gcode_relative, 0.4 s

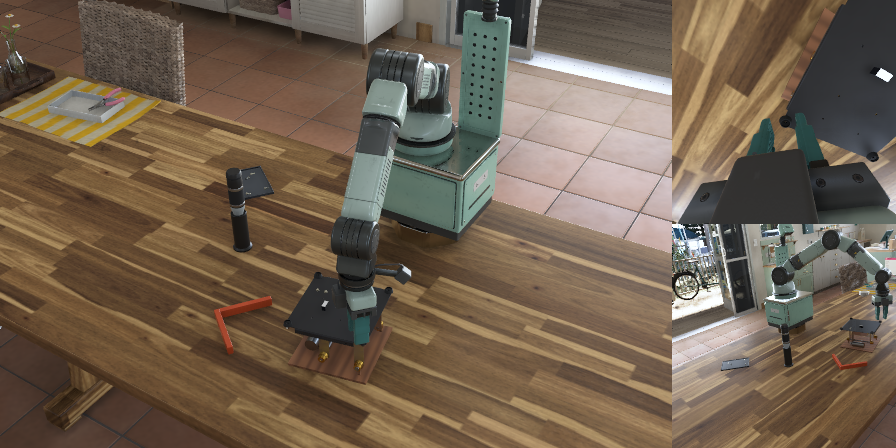R 561 141 144, 0 1 -100, -67 -74 -1, 30. Camera 1577 809 1263, -67 -47 -58, -55 83 -4

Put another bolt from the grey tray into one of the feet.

G91 G1 X9.6 Y-48.6 Z14.4 A0.0 B0.0 C0.2 S43.5
